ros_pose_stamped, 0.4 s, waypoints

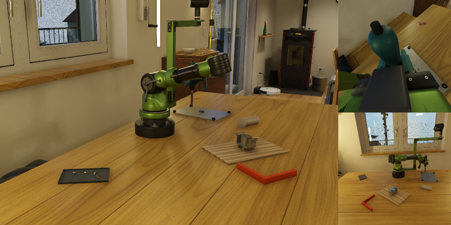R 14 348 923, -68 50 -53, 59 80 0, 35. Camera 716 -1305 1244, -43 87 -26, 90 45 1
pose: {position: {x: 0.0135, y: 0.3477, z: 0.9233}, orientation: {x: -0.274, y: -0.830, z: -0.151, w: 0.461}}
gripper: {position: 0.0354}

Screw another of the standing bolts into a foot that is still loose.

pose: {position: {x: -0.0466, y: 0.3319, z: 0.9366}, orientation: {x: -0.209, y: -0.849, z: -0.113, w: 0.472}}
gripper: {position: 0.0001}
